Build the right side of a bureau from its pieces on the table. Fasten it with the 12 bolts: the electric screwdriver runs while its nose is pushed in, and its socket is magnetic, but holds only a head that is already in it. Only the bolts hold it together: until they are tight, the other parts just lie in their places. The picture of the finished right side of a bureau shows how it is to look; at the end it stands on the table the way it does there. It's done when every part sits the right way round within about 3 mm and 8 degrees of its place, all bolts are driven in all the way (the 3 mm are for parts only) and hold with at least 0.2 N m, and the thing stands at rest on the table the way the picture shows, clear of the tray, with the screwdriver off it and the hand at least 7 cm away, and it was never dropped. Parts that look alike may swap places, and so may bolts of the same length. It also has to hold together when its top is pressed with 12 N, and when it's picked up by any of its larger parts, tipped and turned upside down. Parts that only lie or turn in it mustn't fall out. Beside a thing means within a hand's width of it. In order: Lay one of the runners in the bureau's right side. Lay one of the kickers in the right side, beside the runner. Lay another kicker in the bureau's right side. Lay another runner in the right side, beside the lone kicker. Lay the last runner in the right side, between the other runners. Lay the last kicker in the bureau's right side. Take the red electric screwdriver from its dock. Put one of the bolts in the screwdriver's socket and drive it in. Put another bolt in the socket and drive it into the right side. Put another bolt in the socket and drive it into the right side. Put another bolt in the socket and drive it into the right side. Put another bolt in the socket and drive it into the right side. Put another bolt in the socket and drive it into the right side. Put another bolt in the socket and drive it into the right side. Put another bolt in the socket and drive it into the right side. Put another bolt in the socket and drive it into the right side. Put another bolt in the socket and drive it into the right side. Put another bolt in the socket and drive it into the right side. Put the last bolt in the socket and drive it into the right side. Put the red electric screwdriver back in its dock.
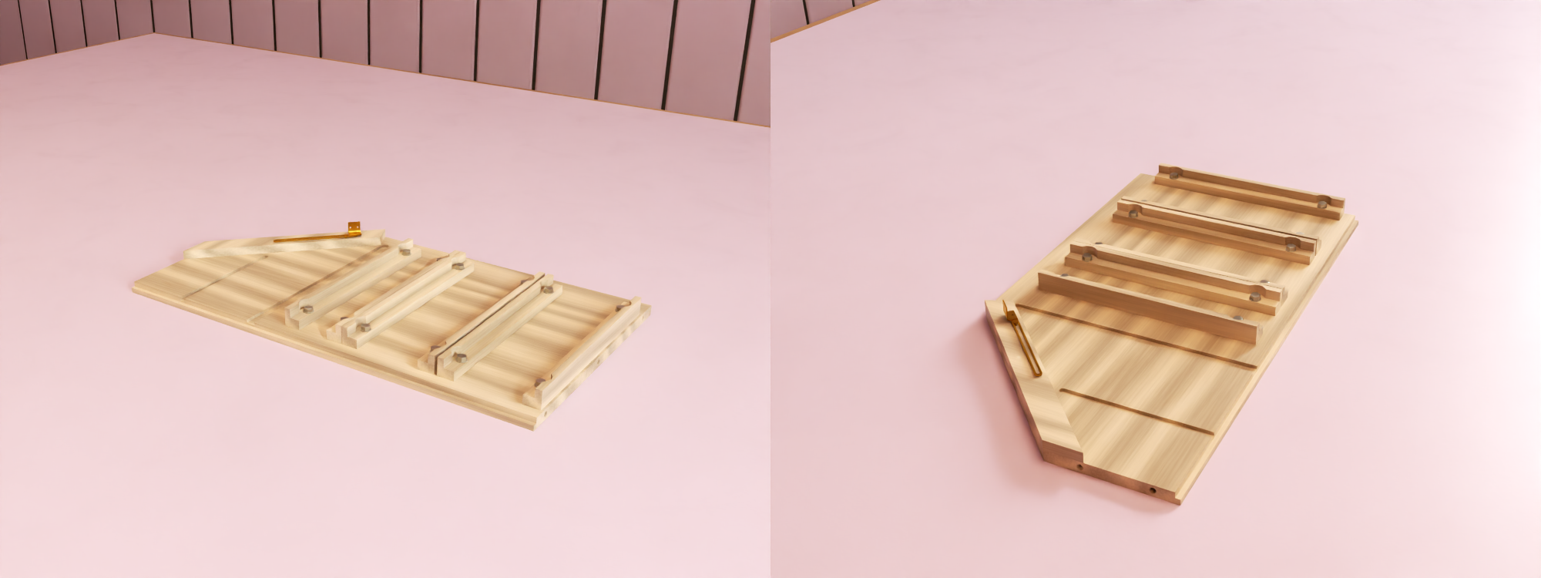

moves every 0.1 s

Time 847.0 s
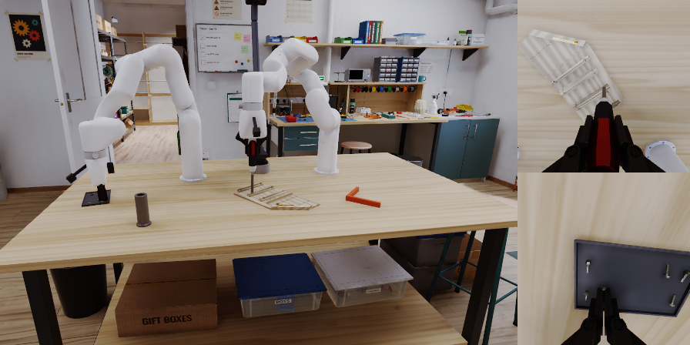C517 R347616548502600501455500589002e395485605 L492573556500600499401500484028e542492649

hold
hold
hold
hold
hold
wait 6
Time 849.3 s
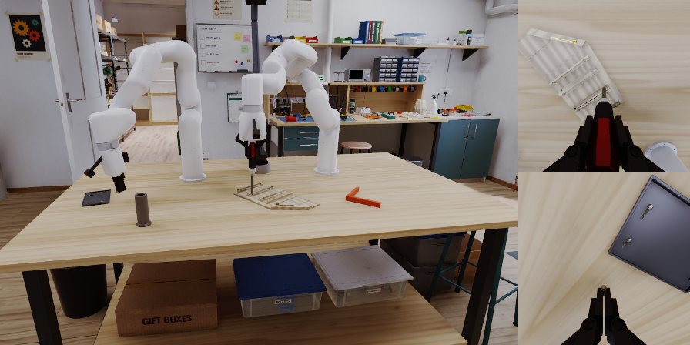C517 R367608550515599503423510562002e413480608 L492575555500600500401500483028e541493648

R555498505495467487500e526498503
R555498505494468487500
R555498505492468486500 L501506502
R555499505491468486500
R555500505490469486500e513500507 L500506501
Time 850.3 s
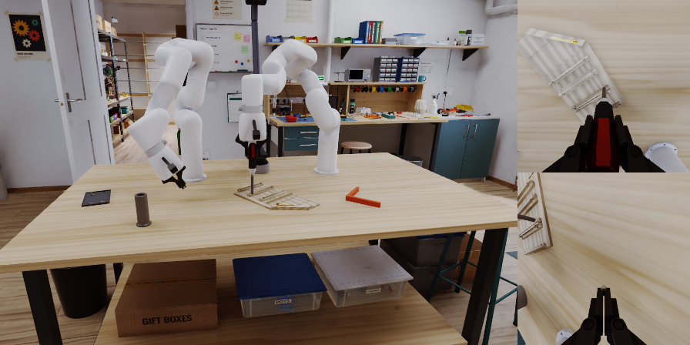C517 R426607556553584509430550449002e432480614 L492576555500600500401500483028e541493648

R554499505482473485500 L501506501
R554499505482474485500
R554499505481475485500e493499499
R555498505479475484500
R554498504478477484500
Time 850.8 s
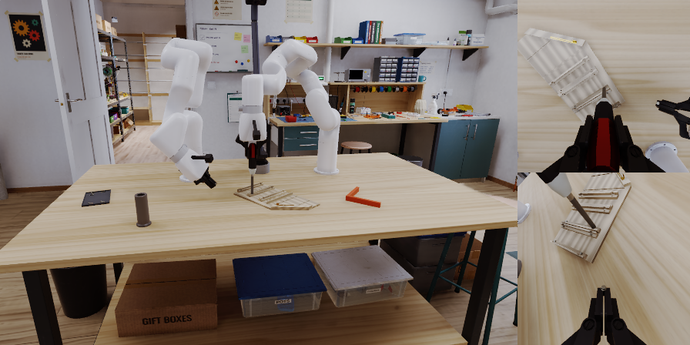C517 R455606558569572512477537410002e431479615 L492576555500600500401500483028e541493648

R553497504478478484500 L500506502
R551498504478480485500
R544502503480483487500
R532508503486488491500
R520514502491493494500
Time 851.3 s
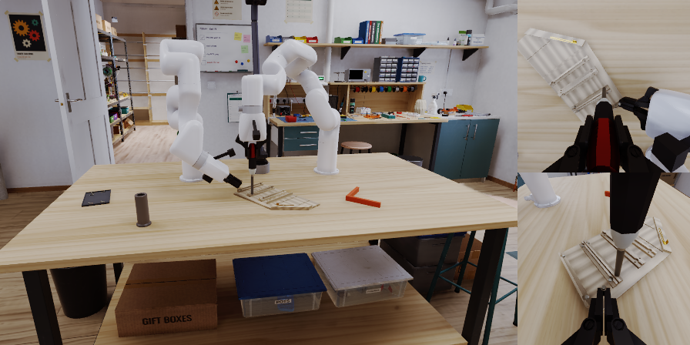C517 R478607560580558514514504401002e424480604 L492576556500600500401500483028e541493648

R509516500e479508468
R503515500 L500506501
R500511499
R499508500 L501506501
R500505500
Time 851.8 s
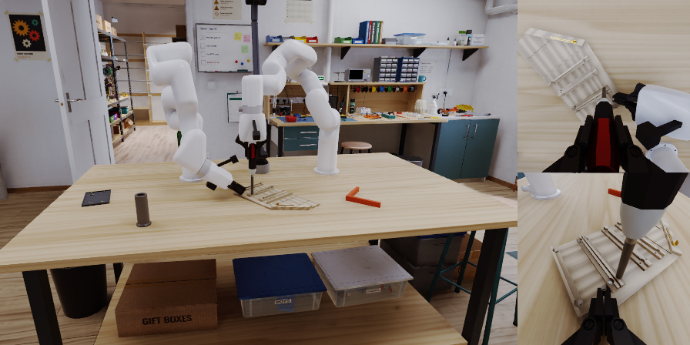C517 R480614560581557514516500401002e416484592 L492576555500600500401500483028e541493648

R500503500
hold
L500506501
hold
hold
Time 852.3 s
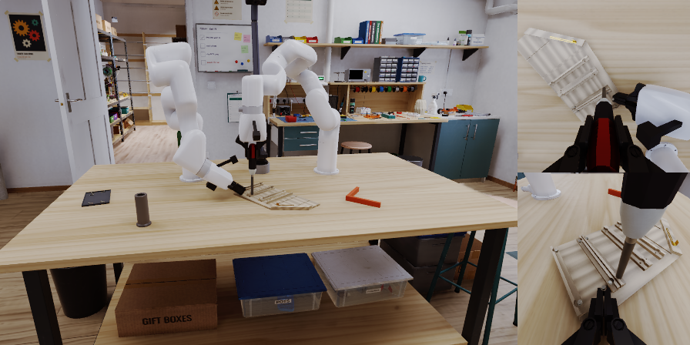C517 R480614560581557514516500401002e415484591 L492576555500600500401500483028e541493648

hold
hold
hold
hold
hold
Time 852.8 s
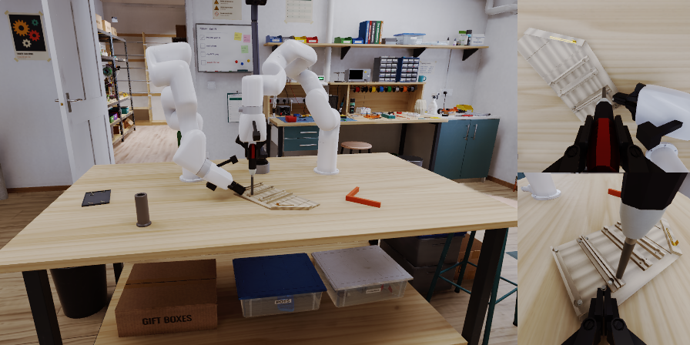C517 R480614560581557514516500401002e415484591 L492577555500600500401500483028e541493648

hold
hold
hold
L500504501
L500503501
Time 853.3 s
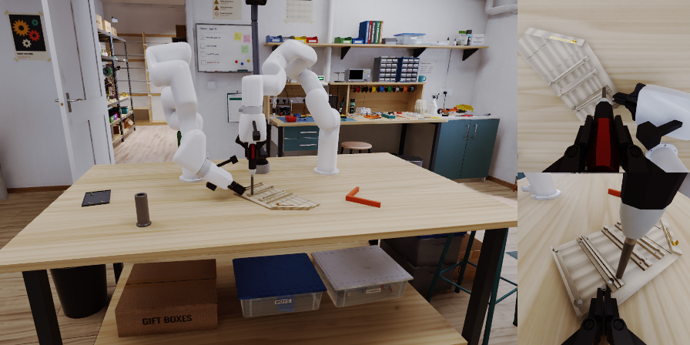C517 R480614560581557514516500401002e415484591 L492576555500600500401500483028e541493648

L500501501
L501500502
L501500502
L501501501
hold
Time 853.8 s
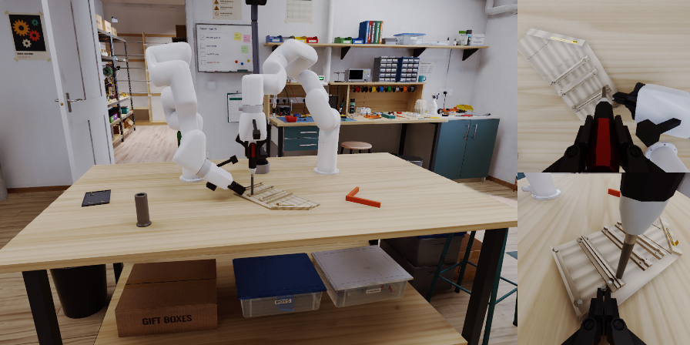C517 R480614560581557514517500401002e415484591 L492576556500600499401500483028e541492649

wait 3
L500501501
L500499501
L500494501
L501486500
R500501500 L499475498
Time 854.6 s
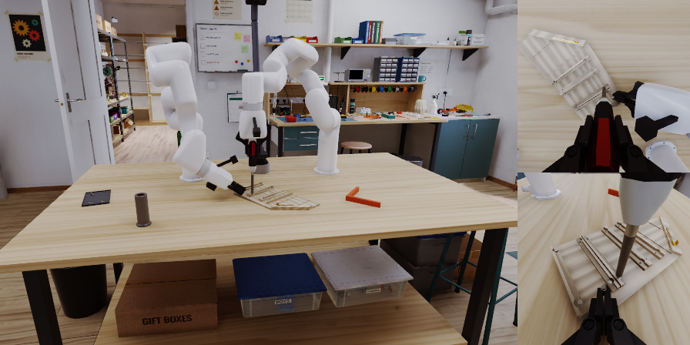C517 R480614560581557514517500401002e415484591 L492572556500600499401500484028e542492649

R500497500 L496468496
R498490497500500497500 L492463494
R496482493501500490500 L487460492
R492476486503500482500 L482461491500500499500
R489474481505499474500e457518471 L479466492
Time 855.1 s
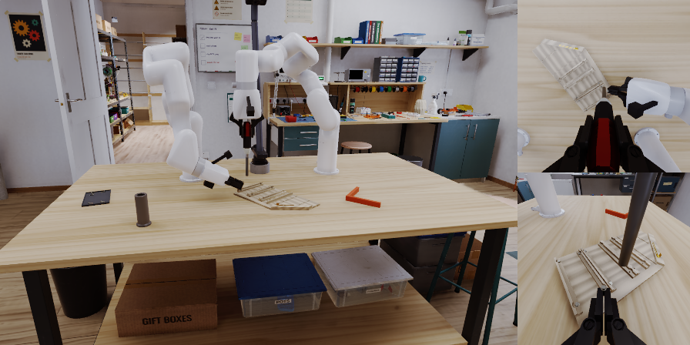C517 R478606556590542514516499401002e413484592 L486553553501600500401501484028e542492645

R489475479506500472500 L480474494
R493478482505500475500 L485484494501500500500
R500484489503499482500 L492496497501500500500
R503491493502500490500 L496502498
R505496498 L498502500
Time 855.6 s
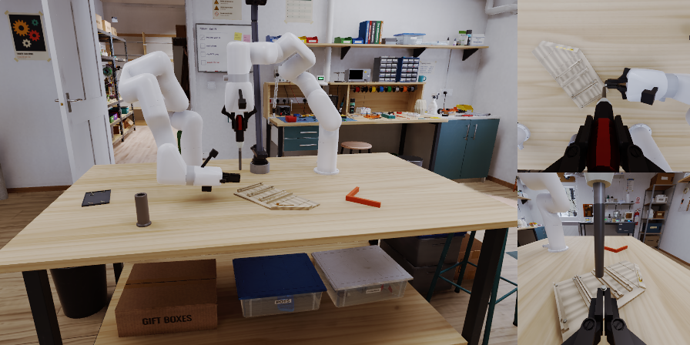C517 R477597550598510516516500401002e395495580 L480549551501600501401501484028e537496639

R503498500 L500502500
hold
L500499499499500500500
hold
hold
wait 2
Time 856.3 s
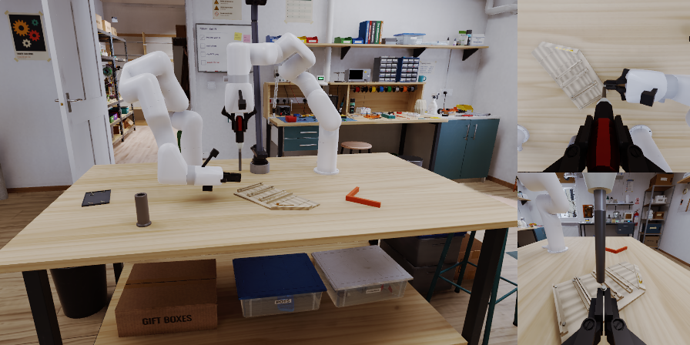C517 R478597550598510516516500401002e395495580 L480549551501600500401501483028e537496640

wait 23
L500500499
L500502498
L500503498
L499504498
L499503498
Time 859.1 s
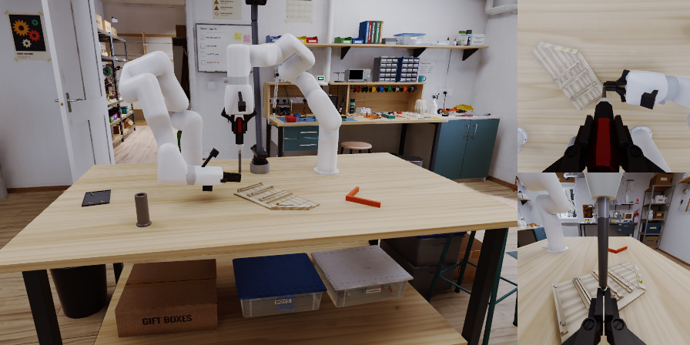C517 R478597550598510516516500401002e395494580 L480551550501600500401501483028e537496639

L500502499
L500500499
hold
L501500499
R500499500 L501500501
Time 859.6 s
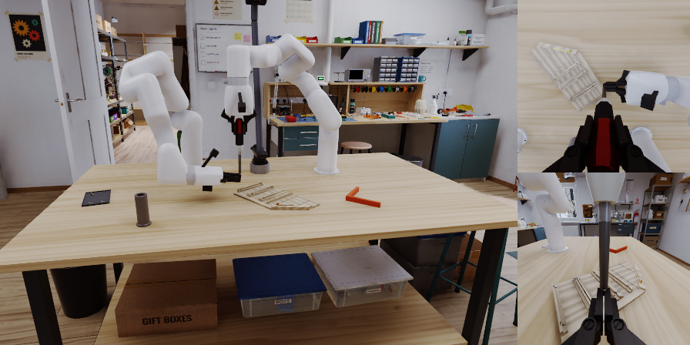C517 R478597550598510516516500401002e395494580 L480551550501600500401501484028e536496639

hold
L499501502
L498502501
L498502500
hold
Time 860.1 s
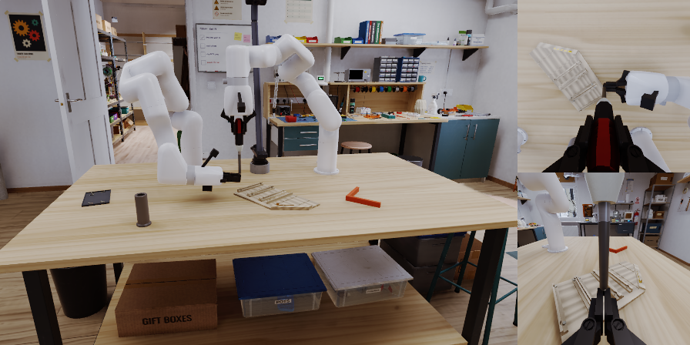C517 R477597550598511516516500401002e395494580 L480552550501600500401501483028e536496639

L501501500
L501503500
L501505500
L500507500
L500507501
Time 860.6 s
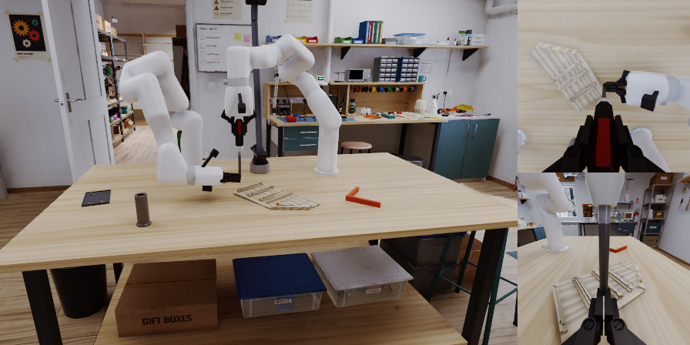C517 R477597550598511516516500401002e395494580 L480552550501600500401501484028e536496639

hold
hold
L499500500
L499497500
L500497500
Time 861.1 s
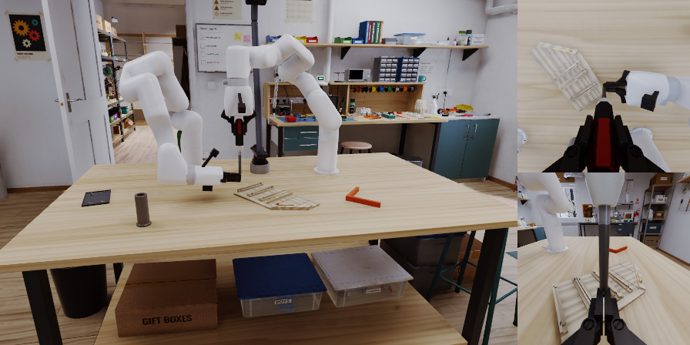C517 R478597550598510516516500401002e395494580 L480552550501600500401501483028e536497639

hold
hold
hold
hold
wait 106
R500500500500500500514
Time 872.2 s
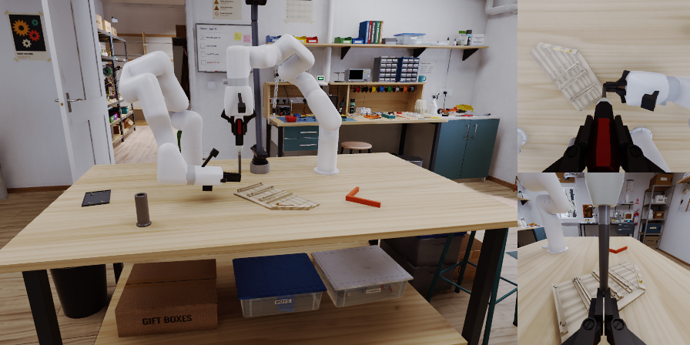C517 R478597550598510516516500401002e395494580 L480552550501600500401501483028e536496639

R500500500500500500503
hold
hold
hold
R497500500
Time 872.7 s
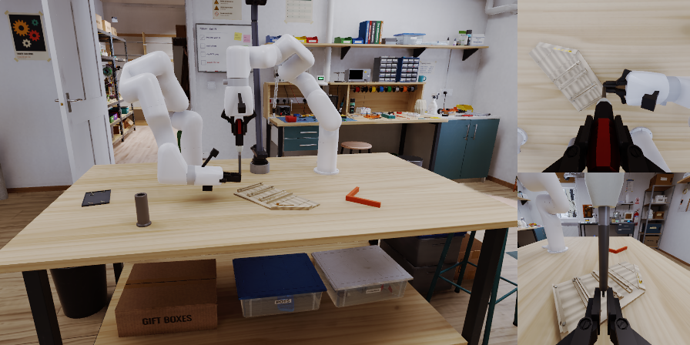C517 R477597550598510516516500401008e395494580 L480552550501600500401501484028e536496639

R492500499
R482500496499500501500e500497504 L503500502
R473500493498500503500 L509502504
R463500489497500507500 L519504508
R456499486496499511500e510485520 L530506512e523482517
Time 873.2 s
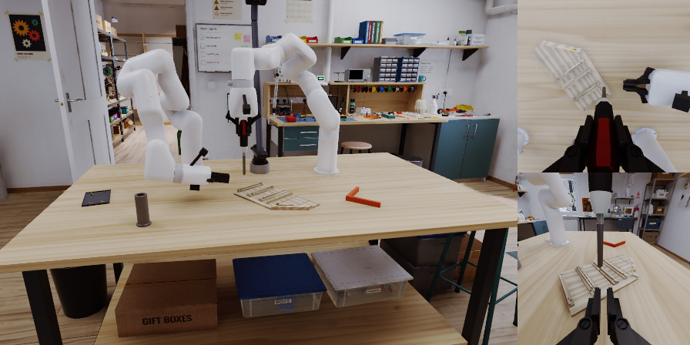C517 R464597546597518515516498401008e395492585 L485554552501600500401501484028e539494642

R452498484495499514500 L538508514
R451497484495499516500 L543511517
R449498484495499516500 L543512520
R450499485494499516500 L543511519
R448500484494499517500 L542512518e512499529
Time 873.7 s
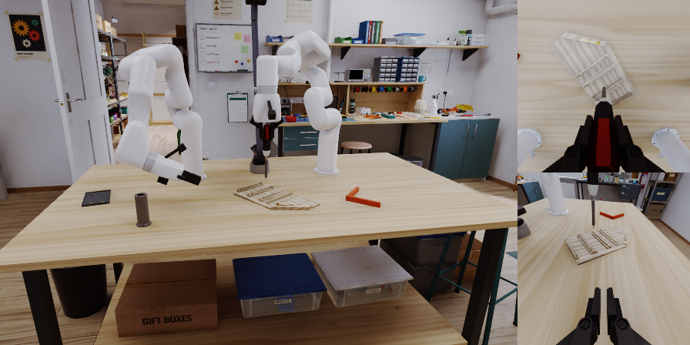C517 R437596539588546513518493402008e401485595 L508560561500600499401500484028e556485654

R448500483494498517500 L541513517
R448500484495498517500 L533513514
R447500484495499517500 L525513508
R447499485494498517500 L512512505
R447499486494498517500 L504510502
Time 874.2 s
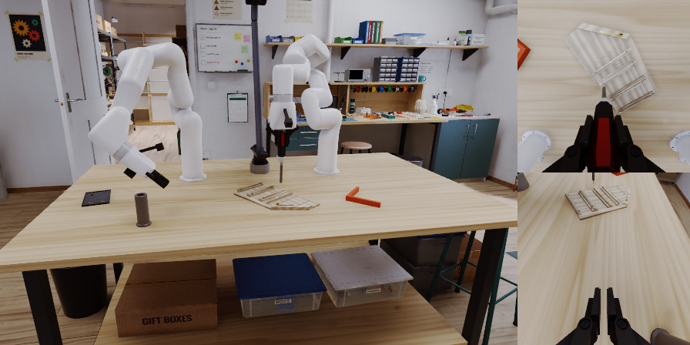C517 R409596531570571509523490403008e402484599 L521567566501600500401501483028e557487665

R449499490495498517500 L500506500
R449502498495498517500
R451505507495498517500
R451508515495498517500
R453509521496498517500
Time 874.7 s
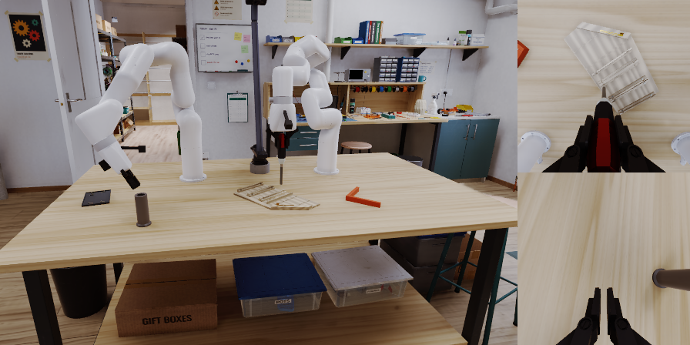C517 R383598533545589504530489405008e404482603 L521568566501600500401501483028e557487665

R452510523496498517500
R453510522496498517500
R452510522496498517500
R452510522496497517500
R450512524496497518500
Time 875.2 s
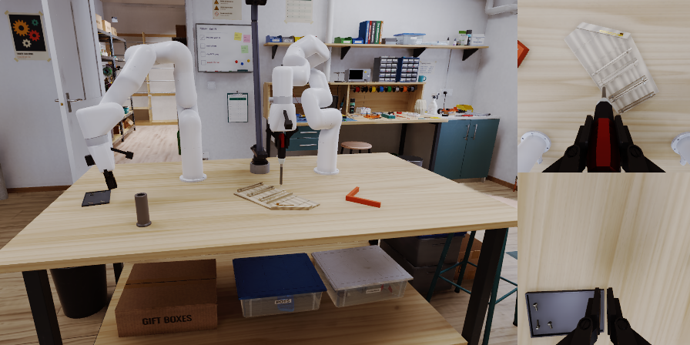C517 R356603545516599498536492407008e407481607 L521568566501600500401501484028e557487665

R452512523496498517500
R452512524496498517500
R452511523496498517500e486502508
R456509520497498516500
R466506516497498513500e484504510
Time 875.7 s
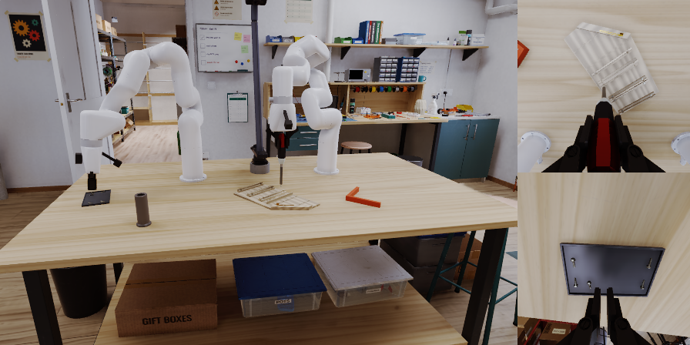C517 R332608556487599492541498409008e402482610 L521568566501600500401501484028e557487665

R475505512498499510500
R487503506499499506500
hold
hold
R501501500
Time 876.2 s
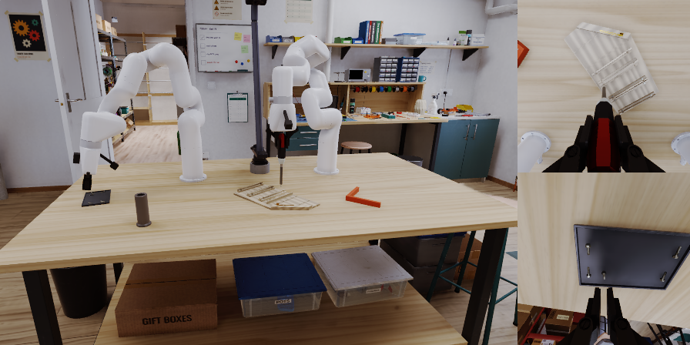C517 R327609559480598491542500409008e398483612 L521568566501600500401501484028e557487665

hold
hold
hold
hold
hold
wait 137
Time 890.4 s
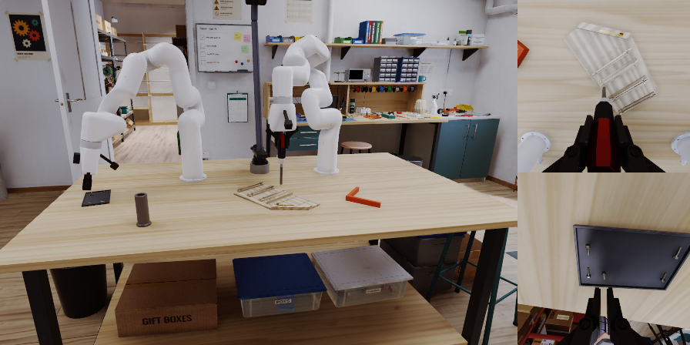C517 R327609559480598491542500409008e398483612 L521568566501600500401501484028e557487665

hold
hold
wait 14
R500503500500498500500 L500501499
R500506500499495501500 L500503499
R499510500499494501500 L501505499
